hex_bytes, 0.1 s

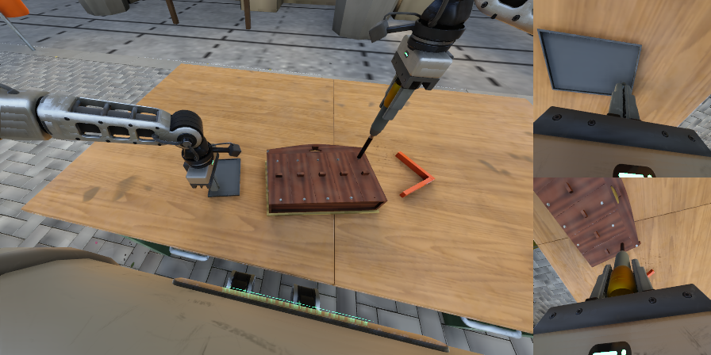R 277 240 362, 0 100 0, 20 0 98, 34. L -156 447 285, 3 100 -1, -4 -1 -100, 2. Base. Head 11 55. Camera 1238, 0 82 58, 100 0 0

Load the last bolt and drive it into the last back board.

8027FA7CE800800800C6B88079B7837D5930840FFF800800800800800
